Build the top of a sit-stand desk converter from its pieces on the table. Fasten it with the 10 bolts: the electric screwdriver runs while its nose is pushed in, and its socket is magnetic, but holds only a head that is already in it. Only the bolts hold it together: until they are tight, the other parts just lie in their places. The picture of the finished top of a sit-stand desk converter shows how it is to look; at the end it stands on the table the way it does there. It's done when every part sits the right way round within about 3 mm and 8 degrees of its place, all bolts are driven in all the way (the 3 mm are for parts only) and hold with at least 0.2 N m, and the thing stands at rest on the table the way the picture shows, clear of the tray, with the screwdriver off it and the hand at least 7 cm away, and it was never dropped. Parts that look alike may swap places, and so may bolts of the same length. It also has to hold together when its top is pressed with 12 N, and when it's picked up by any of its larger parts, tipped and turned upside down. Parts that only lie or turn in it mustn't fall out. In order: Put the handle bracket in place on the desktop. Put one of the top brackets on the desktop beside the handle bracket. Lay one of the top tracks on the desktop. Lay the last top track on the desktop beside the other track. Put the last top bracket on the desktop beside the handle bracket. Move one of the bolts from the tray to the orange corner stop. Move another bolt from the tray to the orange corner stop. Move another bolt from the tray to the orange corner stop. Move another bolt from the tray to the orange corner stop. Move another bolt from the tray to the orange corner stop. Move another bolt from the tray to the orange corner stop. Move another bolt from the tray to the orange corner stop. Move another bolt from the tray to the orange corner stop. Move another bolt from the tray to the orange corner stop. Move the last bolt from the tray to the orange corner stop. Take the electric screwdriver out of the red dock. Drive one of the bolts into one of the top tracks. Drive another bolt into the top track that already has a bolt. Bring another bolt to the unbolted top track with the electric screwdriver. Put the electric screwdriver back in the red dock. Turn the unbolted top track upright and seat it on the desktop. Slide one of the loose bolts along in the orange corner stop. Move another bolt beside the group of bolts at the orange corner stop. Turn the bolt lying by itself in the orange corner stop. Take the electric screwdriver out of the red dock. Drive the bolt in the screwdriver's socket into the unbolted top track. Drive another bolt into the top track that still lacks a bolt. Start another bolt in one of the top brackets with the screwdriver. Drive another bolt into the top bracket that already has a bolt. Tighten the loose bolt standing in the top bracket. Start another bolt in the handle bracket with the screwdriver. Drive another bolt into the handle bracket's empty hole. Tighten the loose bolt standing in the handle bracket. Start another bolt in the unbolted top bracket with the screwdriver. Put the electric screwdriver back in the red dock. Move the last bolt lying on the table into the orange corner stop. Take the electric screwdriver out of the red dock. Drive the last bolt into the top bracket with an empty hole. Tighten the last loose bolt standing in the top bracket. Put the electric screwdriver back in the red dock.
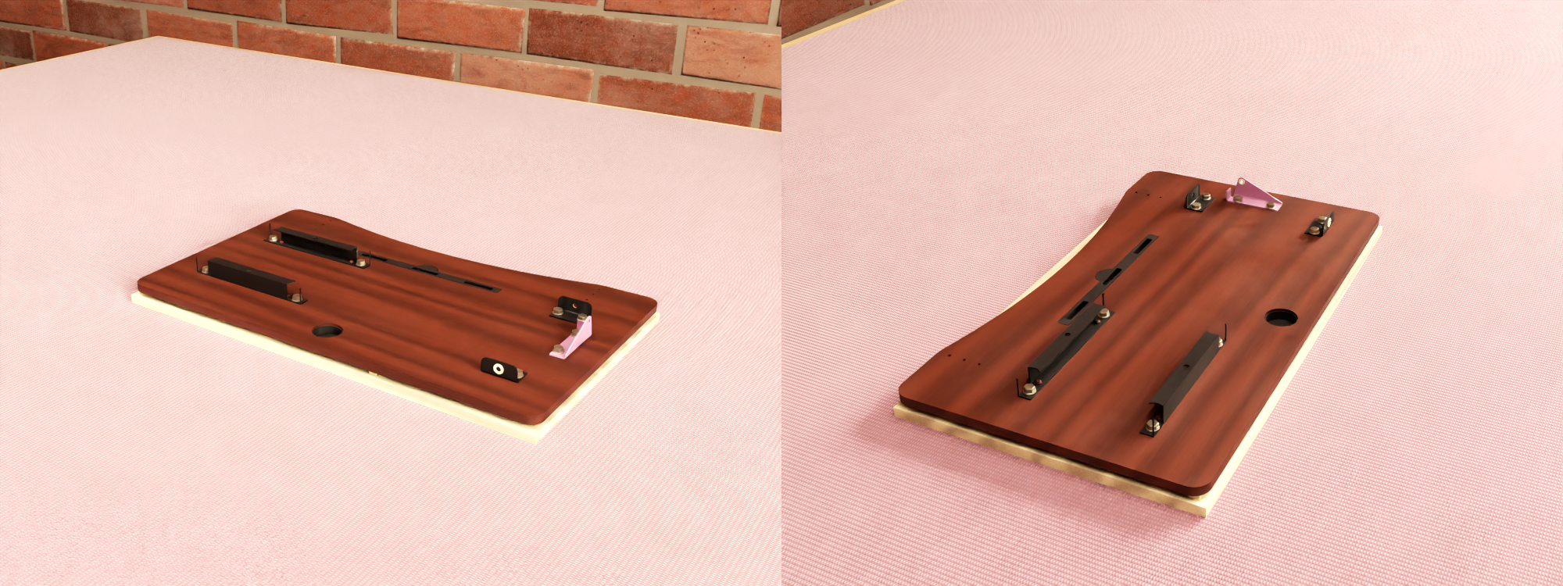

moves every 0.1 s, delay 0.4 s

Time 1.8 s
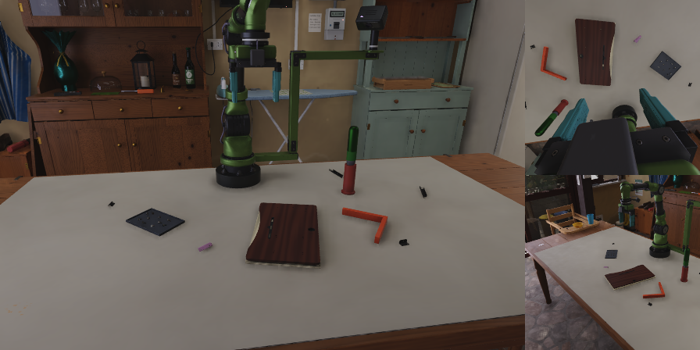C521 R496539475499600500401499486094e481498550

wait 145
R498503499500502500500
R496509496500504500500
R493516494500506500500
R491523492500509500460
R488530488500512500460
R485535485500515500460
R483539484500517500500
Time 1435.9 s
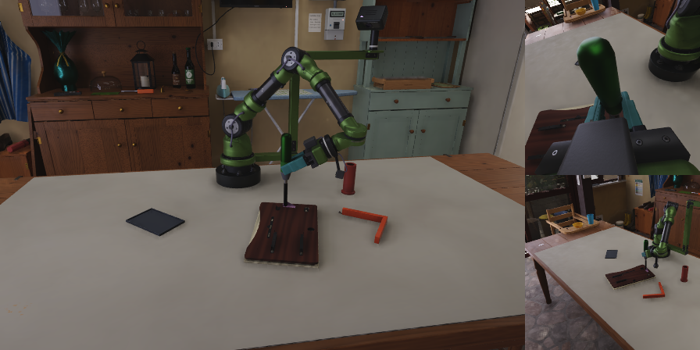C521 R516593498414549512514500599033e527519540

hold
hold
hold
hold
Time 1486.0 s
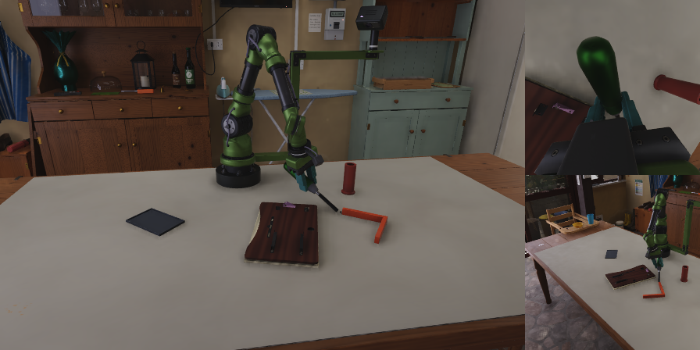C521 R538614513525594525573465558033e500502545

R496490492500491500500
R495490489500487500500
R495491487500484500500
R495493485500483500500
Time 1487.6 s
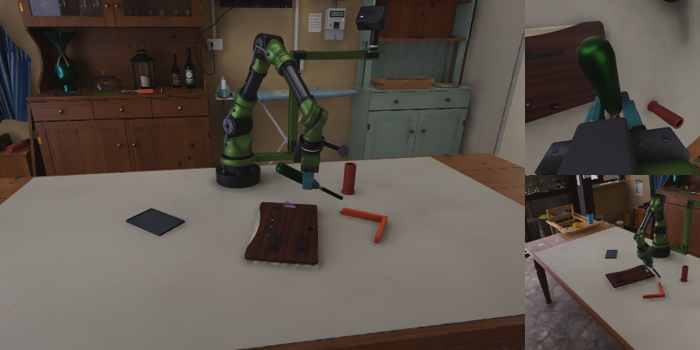C521 R534603492499594535509465593033e505508533

R509498483499482500500
R510498485499481500500
R512498487500481500500
R513499488500482500500
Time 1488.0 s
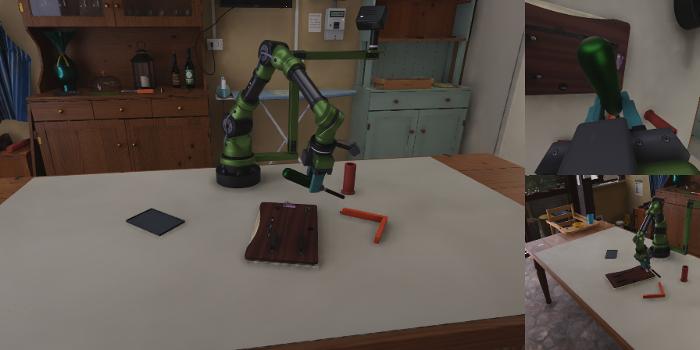C521 R537602484489594533482465592033e509513527

R514499488500482500500
R515498487500482500500
R516497488500482500500
R516498489499482500500
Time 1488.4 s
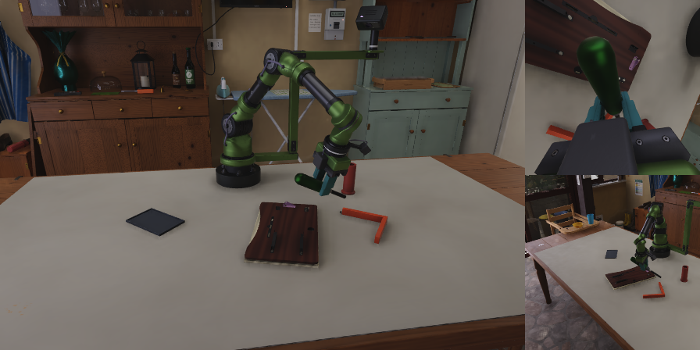C521 R541602478481594528457466583033e513518523

R516499490499482500500
R518499491500482499500
R519498492500482499500
R519498492500482500500
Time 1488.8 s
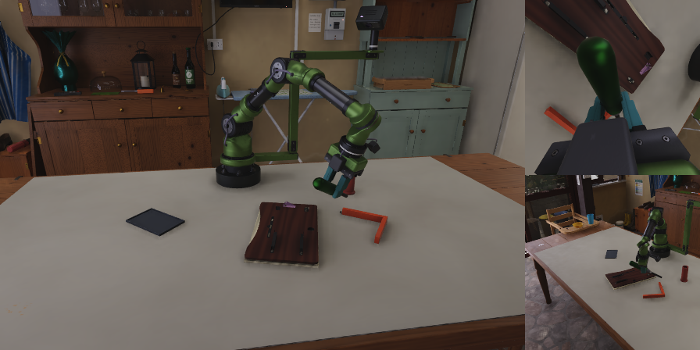C521 R548601472473594522435465568033e518525519

R519498494499482500500
R520499496499482500500
R520499496500481500500
R519499497500481500500
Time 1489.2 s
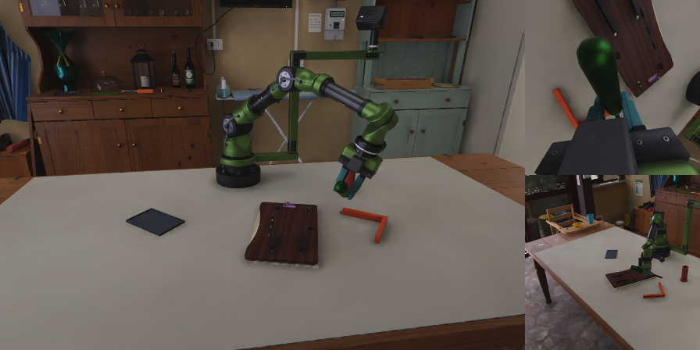C521 R556601468469594514419466547033e523530518

R519499499500482499500
R519499500500482499500
R519499501499482500500
R519499504499482500500
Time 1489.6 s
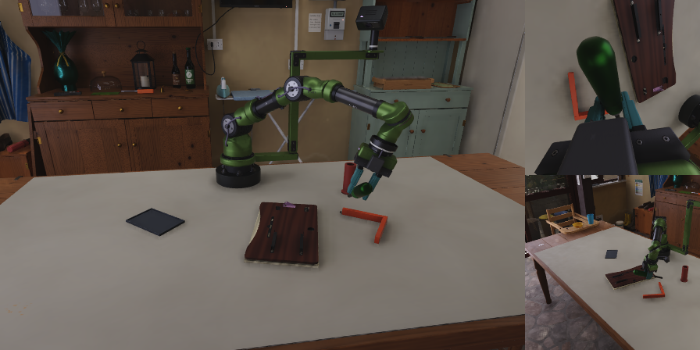C521 R564601466466594504409466522033e528537517

R519499506500482500500
R518499507500482500500
R518499508500482500500
R518499507500482499500
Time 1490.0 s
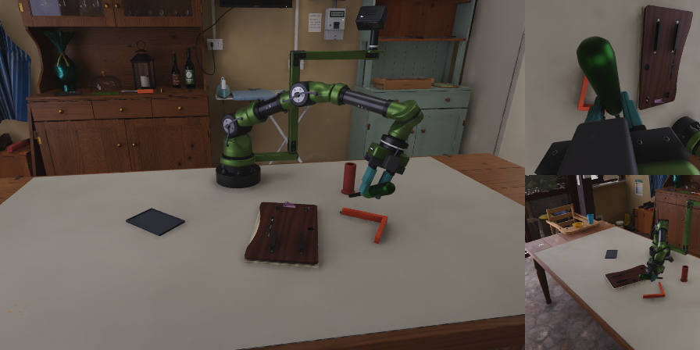C521 R573601466466594495406466497033e532541519

R518500507500482499500
R518500508500482500500
R518499510500482500500
R517499511500481499500
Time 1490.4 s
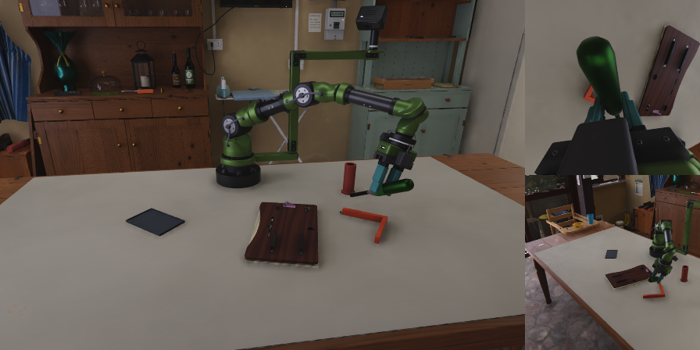C521 R581601469469594486411466470033e535542522

R515499512500481499500
R514499513500482500500
R513500513500482500500
R511500513500482499500
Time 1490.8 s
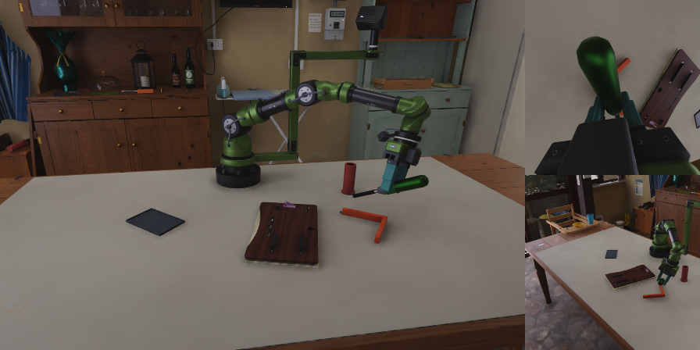C521 R589601473475594478422467446033e537541526

R510501515500482499500
R510501516500482500500e494488504
R509500517500482500500
R508500517500482500500
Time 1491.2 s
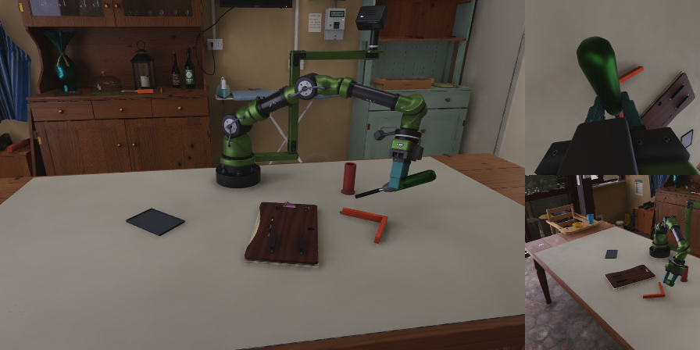C521 R595601478482594472441467427033e537537529

R507500517500482500500
R505500517500482500500
R504500517500482500500
R503500517501482500500
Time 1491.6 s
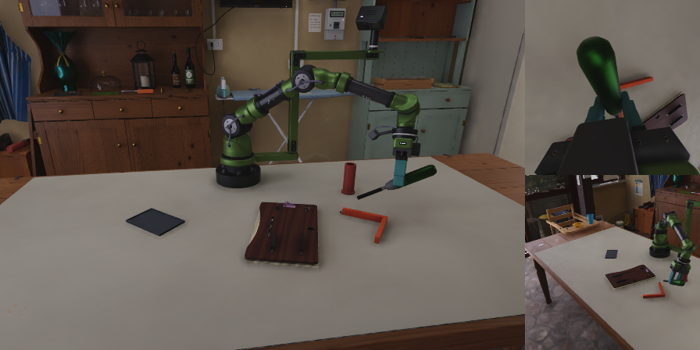C521 R599602485491594468463467413033e534531532

R501501517501482500500
R499501517500482500500
R497501517500482500500
R496502517501482500500
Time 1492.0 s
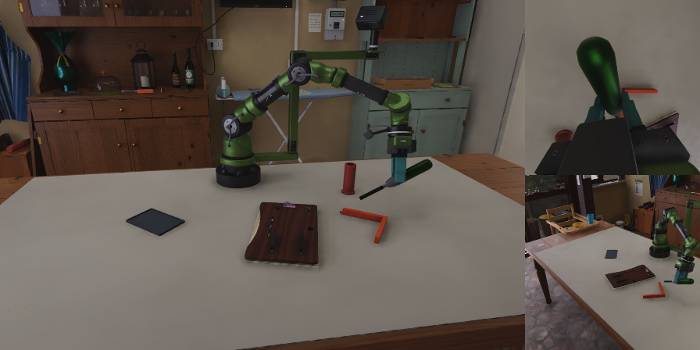C521 R602603493500594467489467406033e531526534

R495503516501482500500
R495503515500482500500
R495503515500482500500
R494503514500482500500
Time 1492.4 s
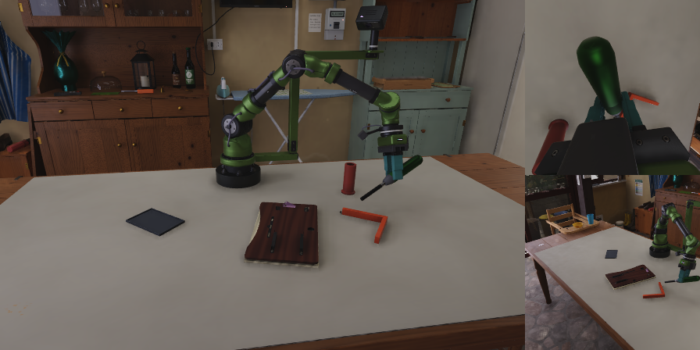C521 R601603501509595469516468407033e527521535

R493504513500482500500
R492505513501482500500
R490505512501482500500
R489505510500483500500
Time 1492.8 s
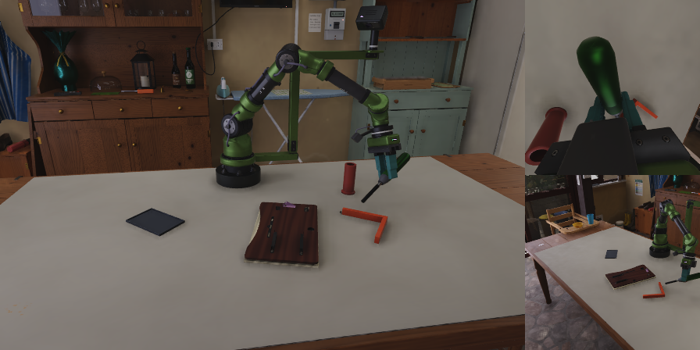C521 R599605508517595473541468415033e521516535

R491506509500486500500
R493507507500489500500
R494508504500493500500
R496506503501496500500
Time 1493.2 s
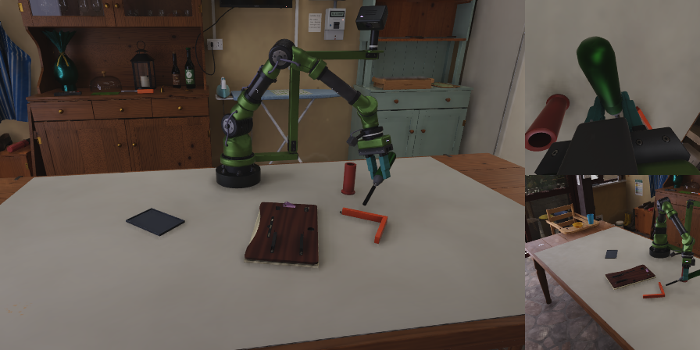C521 R595608513524595479563468429033e516513534

R498503501501498500500
hold
hold
hold
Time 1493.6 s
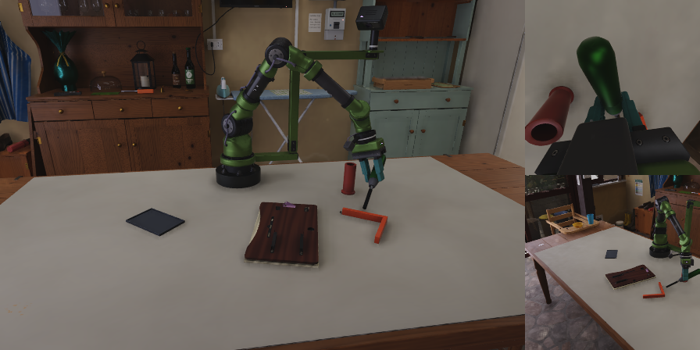C521 R592611516527595482573468439033e513512533

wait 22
R498502499
R497504498
R498505498
R499504499
R499503499
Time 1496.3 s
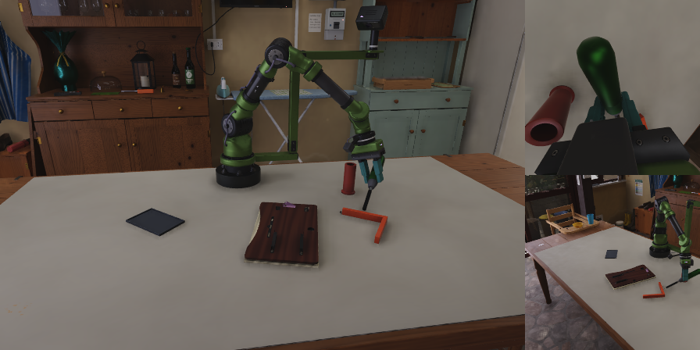C521 R592612516527595483574469440033e513513532

R499501499
hold
hold
hold
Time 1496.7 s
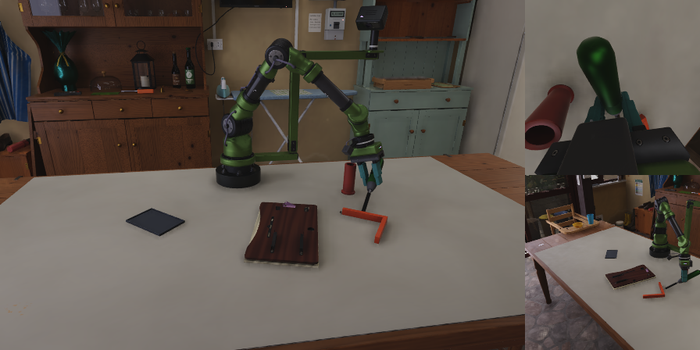C521 R591614515527595483574469440033e514513532

hold
R500501500
hold
hold
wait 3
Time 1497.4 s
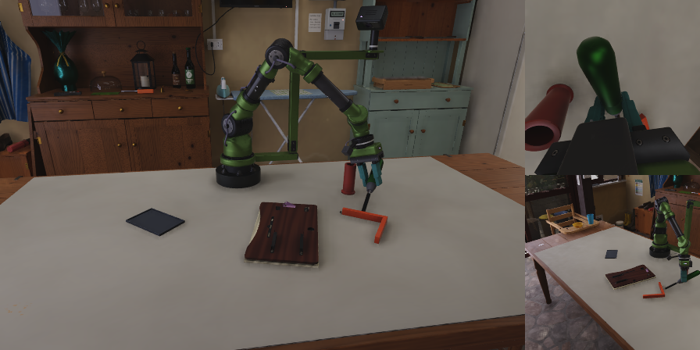C521 R591614515527595482574468440033e514513532

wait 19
R500500500
R500499500500500499500
R500497500500501498500
R501496501499502495500
R501497501497504493500
R500499500497503495500
R500501499
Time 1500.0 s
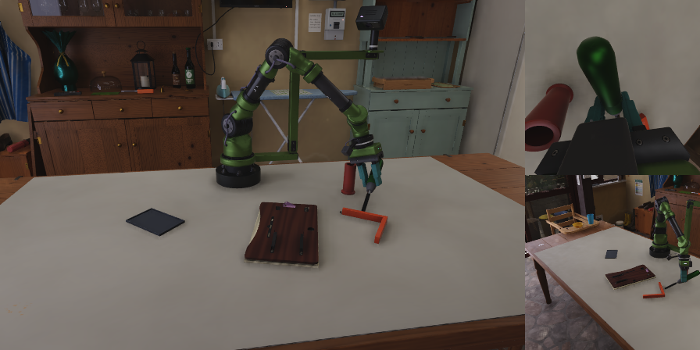C521 R591614515527595482573468440033e514513532

R500500499500500499500
hold
hold
hold
